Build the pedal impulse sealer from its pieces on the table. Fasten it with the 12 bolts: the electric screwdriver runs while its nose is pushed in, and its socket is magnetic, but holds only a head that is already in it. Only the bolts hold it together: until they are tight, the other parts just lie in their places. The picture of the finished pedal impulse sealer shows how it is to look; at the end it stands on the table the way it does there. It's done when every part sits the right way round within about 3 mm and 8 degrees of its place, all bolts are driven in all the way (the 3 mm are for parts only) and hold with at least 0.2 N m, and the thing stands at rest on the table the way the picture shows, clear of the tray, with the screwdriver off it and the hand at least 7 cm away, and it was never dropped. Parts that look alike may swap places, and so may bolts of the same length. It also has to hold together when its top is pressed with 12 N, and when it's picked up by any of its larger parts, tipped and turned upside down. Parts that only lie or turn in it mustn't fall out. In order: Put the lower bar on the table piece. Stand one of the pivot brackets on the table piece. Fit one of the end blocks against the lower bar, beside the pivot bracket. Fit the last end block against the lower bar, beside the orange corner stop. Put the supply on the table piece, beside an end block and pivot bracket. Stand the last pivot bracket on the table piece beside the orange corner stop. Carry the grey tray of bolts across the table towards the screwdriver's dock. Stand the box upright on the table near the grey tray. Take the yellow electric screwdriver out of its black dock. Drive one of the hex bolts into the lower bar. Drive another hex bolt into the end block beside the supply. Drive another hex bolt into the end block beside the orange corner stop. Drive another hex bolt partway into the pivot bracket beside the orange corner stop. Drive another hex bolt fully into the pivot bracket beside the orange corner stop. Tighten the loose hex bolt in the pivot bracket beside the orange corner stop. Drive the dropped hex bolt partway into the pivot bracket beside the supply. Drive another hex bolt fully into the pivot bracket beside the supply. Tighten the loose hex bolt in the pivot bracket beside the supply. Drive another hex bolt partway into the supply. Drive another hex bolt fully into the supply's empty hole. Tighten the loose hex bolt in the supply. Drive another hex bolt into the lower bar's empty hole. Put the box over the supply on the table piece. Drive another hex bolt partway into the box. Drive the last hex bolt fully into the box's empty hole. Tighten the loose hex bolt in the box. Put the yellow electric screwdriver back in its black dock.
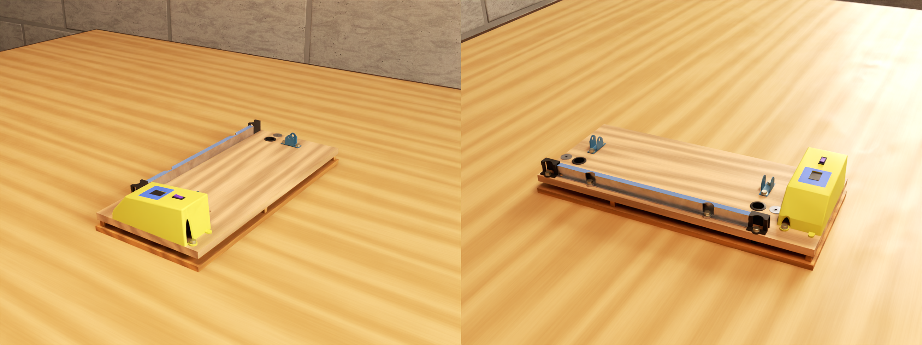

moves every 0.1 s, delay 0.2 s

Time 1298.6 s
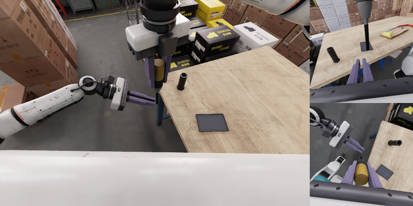C559 R505573315500600500588500547034e577521302 L500617321590543496496500400010e389575268

R527503541501502500500
R527503542501502500500
R527500542501503500500
R527500542
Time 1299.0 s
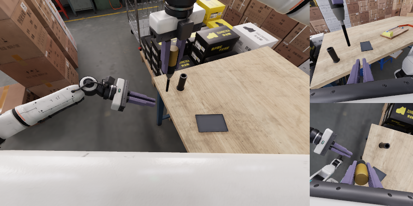C559 R516575333500600499590501544034e583523300 L500618321590543496496499400010e390576268

R527500542501502499500
R526501542501503499500
R526501542501503500500e488496503
R523503538501502500500
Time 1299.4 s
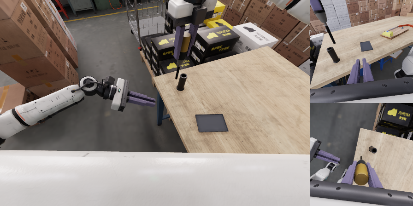C559 R529575351500600499592500540034e583524300 L500618321590543496496499400010e390576268

R519505532501502500500
R512506521
R505505511501501499500
R501503504
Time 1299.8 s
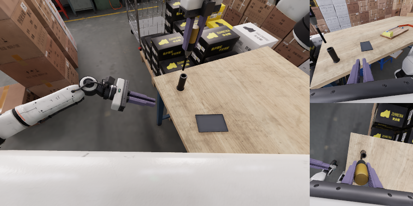C559 R539578367499600498593501537034e576524302 L500618321590543496496500400010e390576268

hold
hold
hold
hold
hold
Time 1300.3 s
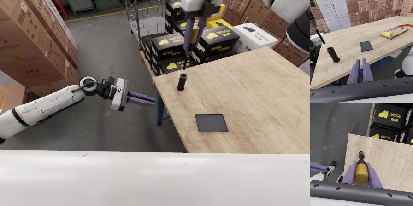C559 R539579368500600499593500536034e574525302 L500618321590543496496499400010e390576268

R500499500
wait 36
R501501499
R502504497
R503509496
R503513496
R503518497
